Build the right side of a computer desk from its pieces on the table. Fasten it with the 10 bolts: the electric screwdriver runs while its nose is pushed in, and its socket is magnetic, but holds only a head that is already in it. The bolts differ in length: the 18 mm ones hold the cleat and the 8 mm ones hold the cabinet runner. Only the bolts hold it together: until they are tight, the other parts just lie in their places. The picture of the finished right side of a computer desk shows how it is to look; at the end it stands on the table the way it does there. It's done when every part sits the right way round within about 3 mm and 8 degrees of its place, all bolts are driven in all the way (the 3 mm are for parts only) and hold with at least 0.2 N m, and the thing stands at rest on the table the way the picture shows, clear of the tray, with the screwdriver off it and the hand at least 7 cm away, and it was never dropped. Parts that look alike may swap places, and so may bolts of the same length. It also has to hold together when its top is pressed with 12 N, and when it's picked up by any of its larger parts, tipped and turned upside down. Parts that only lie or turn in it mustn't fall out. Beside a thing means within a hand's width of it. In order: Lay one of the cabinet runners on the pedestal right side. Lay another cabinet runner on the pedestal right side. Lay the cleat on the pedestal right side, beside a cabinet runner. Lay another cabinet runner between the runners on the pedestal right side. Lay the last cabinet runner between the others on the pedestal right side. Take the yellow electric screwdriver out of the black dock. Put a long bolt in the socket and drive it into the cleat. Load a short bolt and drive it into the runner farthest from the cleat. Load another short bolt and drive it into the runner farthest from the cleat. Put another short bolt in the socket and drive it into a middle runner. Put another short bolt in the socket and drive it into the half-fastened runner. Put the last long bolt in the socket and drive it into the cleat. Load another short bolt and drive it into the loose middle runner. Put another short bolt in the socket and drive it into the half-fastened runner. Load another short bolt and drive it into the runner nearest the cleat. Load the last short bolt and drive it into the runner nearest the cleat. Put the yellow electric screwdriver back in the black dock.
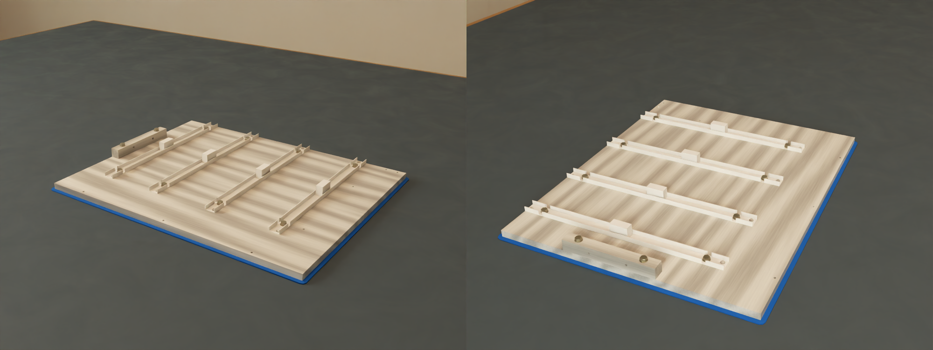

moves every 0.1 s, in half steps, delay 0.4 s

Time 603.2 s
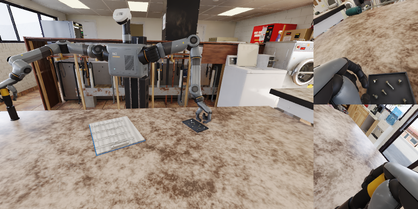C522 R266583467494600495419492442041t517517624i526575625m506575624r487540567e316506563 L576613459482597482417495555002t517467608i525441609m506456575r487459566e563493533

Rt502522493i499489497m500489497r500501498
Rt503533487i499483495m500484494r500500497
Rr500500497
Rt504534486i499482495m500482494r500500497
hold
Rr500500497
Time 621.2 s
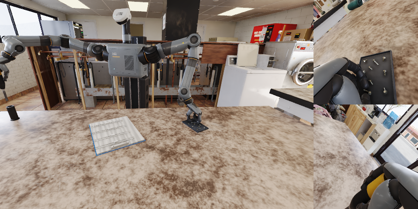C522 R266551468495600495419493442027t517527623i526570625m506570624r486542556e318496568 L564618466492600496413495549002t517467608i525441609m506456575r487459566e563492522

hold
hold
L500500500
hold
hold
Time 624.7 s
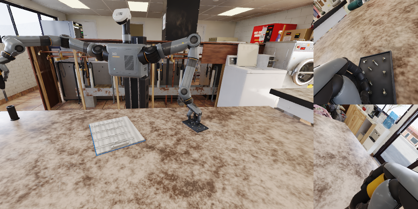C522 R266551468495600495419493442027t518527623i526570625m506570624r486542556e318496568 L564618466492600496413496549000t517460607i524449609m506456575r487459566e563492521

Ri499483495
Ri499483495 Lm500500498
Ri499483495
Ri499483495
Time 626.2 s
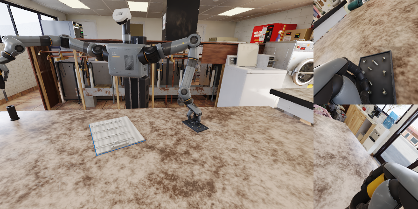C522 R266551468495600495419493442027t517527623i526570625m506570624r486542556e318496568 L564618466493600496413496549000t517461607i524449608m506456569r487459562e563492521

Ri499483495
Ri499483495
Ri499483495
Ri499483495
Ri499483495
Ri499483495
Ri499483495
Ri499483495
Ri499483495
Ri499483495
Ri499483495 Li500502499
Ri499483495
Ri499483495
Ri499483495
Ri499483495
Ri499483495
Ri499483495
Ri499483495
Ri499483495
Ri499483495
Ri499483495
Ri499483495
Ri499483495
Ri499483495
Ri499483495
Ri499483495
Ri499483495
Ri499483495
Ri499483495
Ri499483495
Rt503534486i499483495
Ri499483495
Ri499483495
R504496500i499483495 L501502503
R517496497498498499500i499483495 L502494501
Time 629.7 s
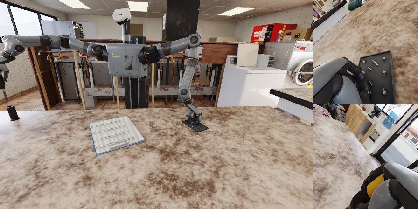C522 R266551468495600495419493442027t517527623i526570625m506570624r486542556e318496568 L564618466493600496413496549000t517461607i524449608m506456569r487459562e563492521

R532494493498496499500i499483495 L503484499
R555490487496494498500t505534486i499483495 L502468496e494478522
R576488481495494497500i499483495 L499458493499502502500t500499500
R590490479493492497500i499483495 L493460477497506507500
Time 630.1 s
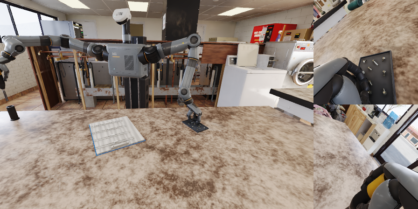C522 R266551468495600495419493442027t516527623i526570624m506570624r486542556e318495568 L564618466492600496413495549000t517461607i524449608m506456569r487459562e563492522

R596490480493490497500i499483495 L487466458492510512500
R599490479495490496500i499483495 L485476444493516514500
R597492478495490496500i499483495 L483486434491518518500
R595494477494490495500i499483495 L477490433490520520500
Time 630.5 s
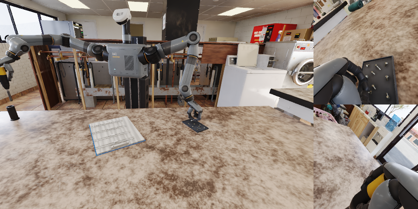C522 R280550464497600491421492439027t516527623i526570624m506570624r486542556e320493570 L564611465491599495413494550000t517461607i524449608m506456569r487459562e561487527

R596496480494490495500i499483495 L471490437491520522500
R596494482494492495500i499483495 L468488438491520522500
R596490482494492495500i499483495 L466490437493522523500
R596488480494490495500i499483495 L463494440493522523500
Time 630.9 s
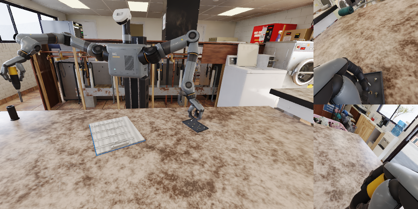C522 R302548460500599487426491434027t517527623i526570624m506570624r486542556e320491571 L560606451478597491421488560000t517461607i524449608m506456569r487459562e561488526

R596490480495490496500i499483495 L457496441494522526500
R597492478494490495500i499483495 L456494445496524527500
R596492476495490493500i499483495 L455490447496524527500
R596490476495490493500i499483495e490530448 L450490451498524528500
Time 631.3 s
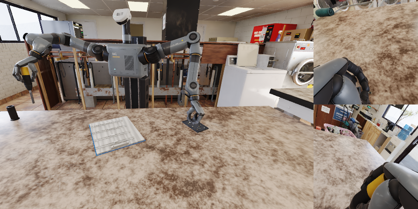C522 R323547455505598482430491429027t517527623i526570624m506570624r486542556e319494568 L552604438460591491435479573000t517461607i524449608m506456569r487459562e562491520

R595490475494490495500i499483495 L446490456498524528500
R594492477495490496500i499483495 L442492459500524527500
R594494481495490496500i499483495 L437492460502524528500
R596492480495490493500i499483495 L435492464504524529500
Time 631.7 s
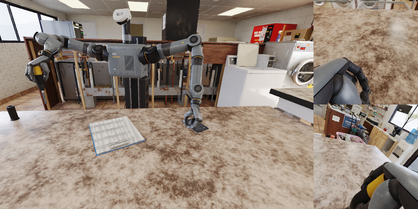C522 R345546450511597478435491425027t517527623i526570624m506570624r486542556e316500559 L541602426441581497455470584000t517461607i524449608m506456569r487459562e562496511

R601488480495490493500i499483495 L434492470504524529500
R598488481494490495500i499483495 L432492476505524527500e476526444
R595492479494490495500i499483495 L430494479507524526500
R593492478495492493500i499483495 L430494484508522524500
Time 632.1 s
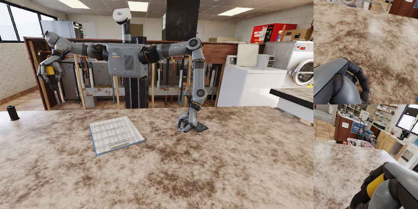C522 R363544446515596476440490421027t517527623i526570624m506570624r486542556e316506549 L529600418428569509476463590000t517461607i524449608m506456569r487459562e560501503

R591490477496492494500i499483495 L430496488508522524500
R595488479494490495500i499483495 L430496493508522524500
R599490479495490493500i499483495 L429498499511522523500
R597492478495490493500t505533486i499483495m500481491 L425496504512522521500
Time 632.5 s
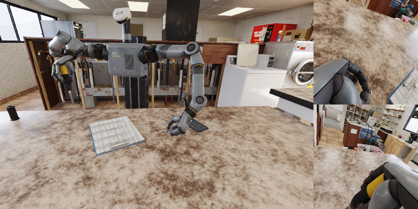C522 R385543441522594473445489417027t517527623i526570624m506570624r486542556e319511532 L513598412418552526501457590000t517461607i524449608m506456569r487459562e555507490

R594492477495490493500i499483495 L420494504511520519500
R590492475496490494500i499483495 L422494504511520519500e458526462
R589492477496490494500e557506443 L428494507513520520500
R589492477495492493500m500482492 L429494510514518518500
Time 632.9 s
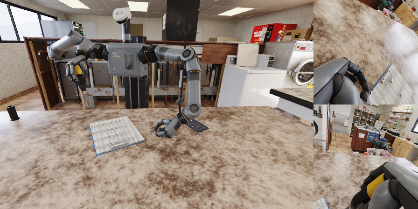C522 R409541436529592472451489413027t517527623i526570624m506570624r486542556e331516512 L495597411417532546528452583000t517461607i524449608m506456569r487459562e546517478

R589486477495492493500 L431496513513518515500e455526474
R587490480495490493500e559500462 L439498515511516514500
R579494483495492493500 L448500515508512511500
R557498488496494494500 L461502512505508507500
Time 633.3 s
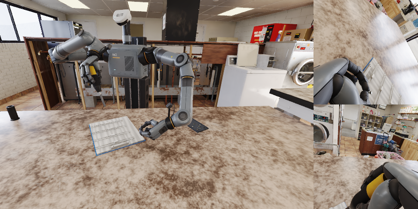C522 R429540430535589472457489410027t517527623i526570624m506570623r486542556e343517499 L479595413422515560547450573000t517461607i524449608m506456569r487459562e538524471

R537494493 L477502507505506504500
R516494499 L489500504
L496498503
R499498502
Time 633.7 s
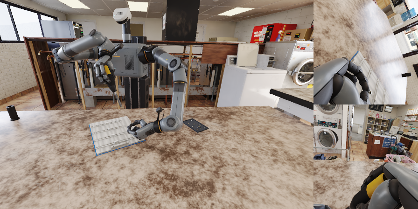C522 R448539426541587472462488408027t517527623i526570624m506570623r486542556e355517492 L466594416428503569559450563000t517461607i524449608m506456569r487459562e529528467

hold
hold
hold
hold
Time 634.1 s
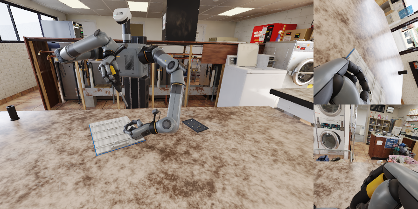C522 R452538425542586471463488408026t517527623i526570624m506570623r486542556e357517491 L464595417429501571561450561000t517461607i524449608m506456569r487459562e528529466

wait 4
Ri499483495
Ri499483495
Ri499483495
Ri499483495
Ri499483495
Ri499483495
Ri499483495
Ri499483495
Ri499483495
Ri499483495
Ri499483495
Ri499483495
Ri499483495
Ri499483495
Ri499483495
Ri499483495
Ri499483495
Ri499483495
Ri499483495
Ri499483495
Ri499483495
Ri499483495
Ri499483495
Ri499483495
Ri499483495
Ri499483495
Ri499483495
R502498501501500503500i499483495
R508500497505500509500i499483495
R519504489509500518500i499483495 L500498500500498500500
R528508478515502529500i499483495
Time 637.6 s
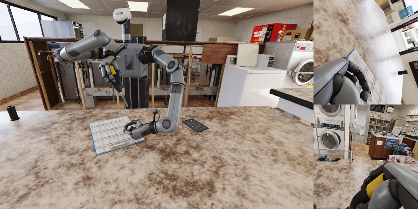C522 R452538425542586471463488408026t517527623i526570624m506570623r486542556e357517491 L464595417429501571561450562000t517461607i524449608m506456569r487459562e528529466

R537514469519502538500i499483495 L502498501
R543520466522502542500i499483495 L501498503500498500500
R546526469522502542500i499483495e625474485
R537536483516502532500i499483495
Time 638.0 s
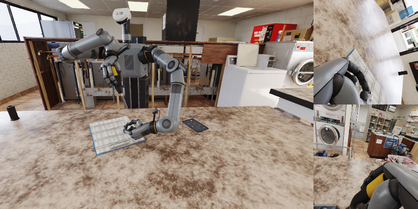C522 R455540422530593478464489407026t517527623i526570624m506570623r486542556e366512487 L464594417429501570560450562000t517461607i524449608m506456569r487459562e529529467

R524542496508502520500i499483495 L499498502500498500500
R511534501i499483495 L497498501
R503524504i499483495 L496500503
R498512504i499483495
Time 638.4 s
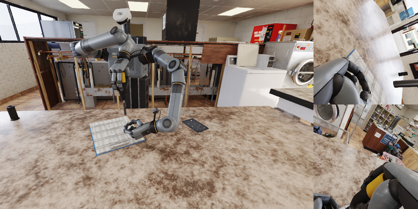C522 R463547417501600493465494406026t517527623i526570624m506570623r486542556e391507484 L464594417428501569560450563000t517461607i524449608m506456569r487459562e530528467

R499502502i499483495
Ri499483495 L502500501
Ri499483495
Ri499483495
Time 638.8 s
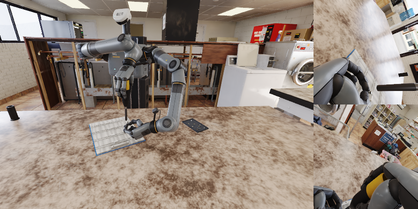C522 R465554417497600494465494407026t517527623i526570624m506570623r486542556e394509484 L464594417427501569559450563000t517461607i524449608m506456569r487459562e530528467

Ri499483495
Ri499483495
Ri499483495
Ri499483495
Ri499483495
Ri499483495
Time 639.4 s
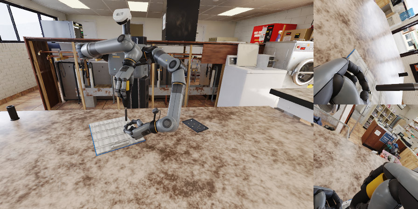C522 R465554417498600494465493407026t517527623i526570624m506570623r486542556e394509484 L464594417427501569559450563000t517461607i524449608m506456569r487459562e530528467

Ri499483495
Rt503534486i499483495
Ri499483495
Ri499483495
Ri499484495
Ri499484495
Rt505534486i499484495
Ri499484495
Ri499484495
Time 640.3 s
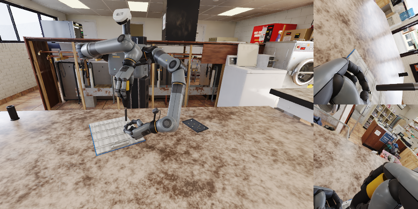C522 R465554417498600494465493407026t516527623i526569624m506570623r486542556e394509484 L464594417427501569559450563000t517461607i524449608m506456569r487459562e530528467

Ri499484495
Ri499484495
Ri499484495
Ri499484495
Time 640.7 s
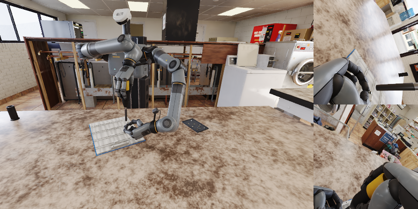C522 R465554417498600494465493407026t517527623i526569624m506570623r486542556e394509484 L464594417427501569559450563000t517461607i524449608m506456569r487459562e530528467

Ri499484495
Ri499484495
Ri499484495
Ri499484495
Ri499484495
Ri499484495
Ri499484495
Ri499484495
Ri499484495
Ri499484495
Ri499484495
Ri499484495
Ri499484495 L499498502504500502500
Ri499484495 L499498502506502505500
Ri499484495 L499500502507504508500
Ri499484495 L497500501510504507500
Rt505534486i499484495 L497500501506504505500
Ri499484495
Ri499484495
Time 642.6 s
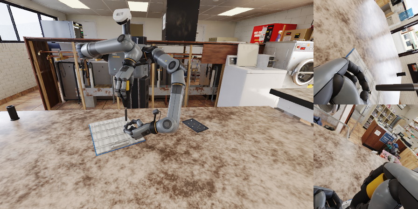C522 R465553417498600494465493407026t517527623i526569624m506570623r486542556e394509484 L464594417428497570561449561000t517461607i524449608m506456569r487459562e529529467

Ri499484495m500482493
Ri499484495
Ri499484495
Ri499484495
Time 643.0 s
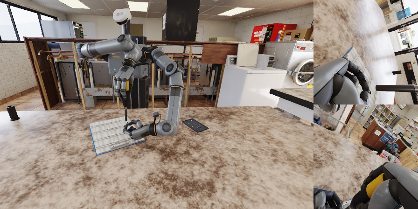C522 R465554417498600494465493407026t517527623i526570624m506570623r486542556e394509484 L464594417430492571564449558000t517461607i524449608m506456569r487459562e527533466

Ri499484495
Ri499484495
Ri499484495
Ri499484495
Ri499484495
Ri499484495
Ri499484495
Ri499484495
Ri499484495
Ri499484495
Ri499484495
Ri499484495
Ri499484495
Ri499484495
Ri499484495
Ri499484495
Ri499484495
Ri499484495
Ri499484495
Ri499484495
Ri499484495
Ri499484495
Ri499484495
Ri499484495
Ri499484495
Ri499484495
Ri499484495
Ri499484495
Ri499484495
Ri499484495
Ri499484495
Ri499484495
Ri499484495
Ri499484495
Ri499484495
R505500504i499484495
R509504509i499484495
R510506512i499484495
R505506507i499484495
R501504503i499484496 L499498502
R500504500i499484496
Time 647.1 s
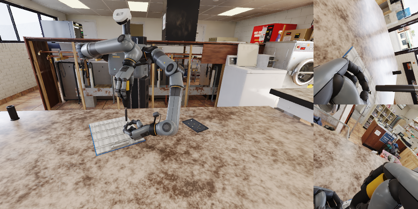C522 R465554417498600494465493407026t517527623i526570624m506570623r486542556e394509484 L464594417430492571564449558000t517461607i524449608m506456569r487459562e527533466

Ri499484495
R501500498i499483495
R501498498500498500500i499483495
R503498504500496500500i499484495
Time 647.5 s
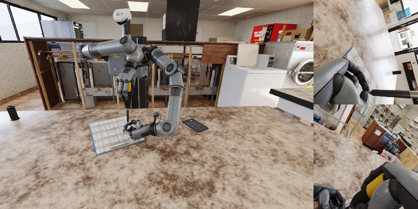C522 R466556418497600494465493407026t517527623i526570624m506570623r486542556e395510484 L464594417430492571564449558000t517461607i524449608m506456569r487459562e527533466

R499498506500494500500i499484495
R494498504500494500500i499484495
R493498501500496500500i499484495
R500498500500496500500i499484495
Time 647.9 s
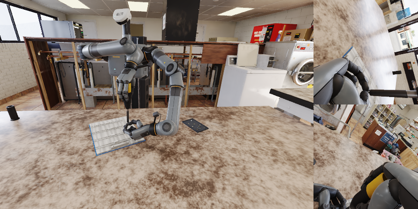C522 R467556418498600494466494406026t517527623i526570624m506570624r486542556e395510484 L464594417430492571564449558000t517461607i524449608m506456569r487459562e527533466

R504498500500498500500i499484495
R503496504i499484495
R499496506500502500500i499484495
R495496502500504500500i500484495
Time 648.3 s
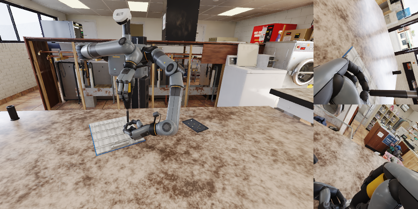C522 R466556418498600494470494405026t517527623i526570624m506570624r486542556e393510484 L464594417430492571564449558000t517461607i524449608m506456569r487459562e527533466

R496496498500506500500i500484496
R504498497500506500500i500484496
R506498501500506500500i500484495
R500496504500508500500i499483495
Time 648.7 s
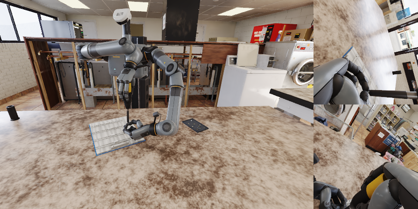C522 R466556419498600494470494405026t517527623i526570624m506570624r486542556e393510484 L464594417430492571564449558000t517461607i524449608m506456569r487459562e527532466

R496496503500508500500i499483495
R496498498i500484495
R500498496500504500500i500484495
R505498498t504534486i500484495
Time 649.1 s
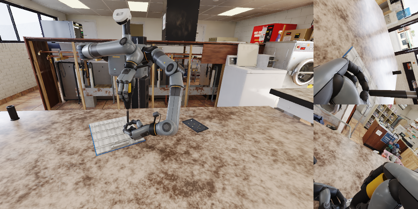C522 R467557418497600494465494407026t517527623i526570624m506570624r486542556e395510484 L464594417430492571564449558000t517461607i524449608m506456569r487459562e527532466

R505498503i500484495
R499498506i500484495
Ri500484496
R496498498500496500500i500484496
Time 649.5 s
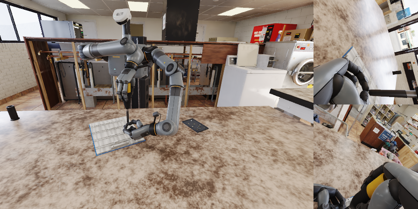C522 R466557418497600495461494408026t517527623i526570624m506570624r486542556e397510484 L464594417430492571564449558000t517461607i524449608m506456569r487459562e527533466

R500498496500494500500i500484496
R502500501500494500500i500483495
R501498503500494500500i500483495
Ri500483495
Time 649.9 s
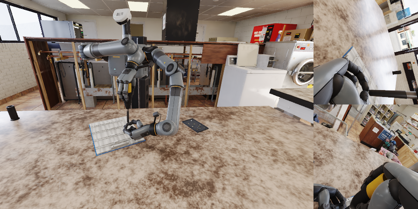C522 R467557418497600494461494408026t517527623i526570624m506570624r486542556e397510484 L464594417430492571564449558000t517461607i524449608m506456569r487459562e527533466

R499496502i500484495
R501492503i500484495
R501488503i500484495
R499484502i500484495
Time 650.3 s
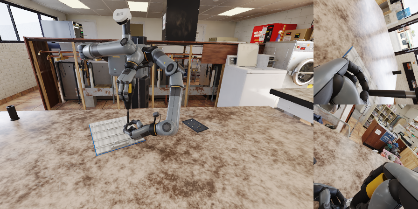C522 R467557418497600495465494406026t517527623i526570624m506570624r486542556e395510484 L464594417430492571564449558000t517461607i524449608m506456569r487459562e527533466

R498478504i500484495
R498468504i500484495
R497468501i500484496
R495482497i500484496e496500500 Lt501499500i500501500r500499499
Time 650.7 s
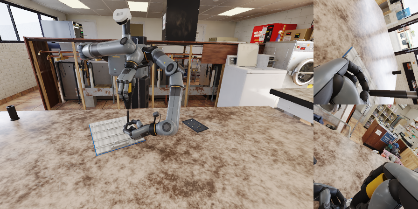C522 R467556418497600495465494406026t517527623i526570624m506570624r486542556e395509484 L464594417430492571564449558000t517461607i524449608m506456569r487459562e527532466

R493494497i500484495 L500500500
Ri500483495
Ri500483495
Ri500484495 Lt500499500
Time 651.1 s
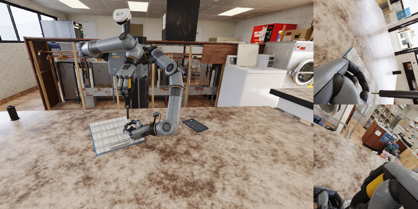C522 R466551418497600494465494406026t517527623i526570624m506570624r486542556e395507484 L464594417430492571564449558000t517461607i524450608m506456569r487459562e527532466

Ri500484495
Ri500484495
Ri500484495
Ri500484496 Lt500499499
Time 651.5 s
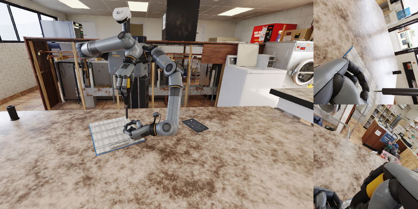C522 R465551418497600495465494406026t517527623i526570624m506570624r486542556e394508484 L464594417430492571564449558000t518460607i524450608m506456569r487458561e526533466

Ri500484496
Ri500484495
Ri500483495
Ri500483495
Ri500484495
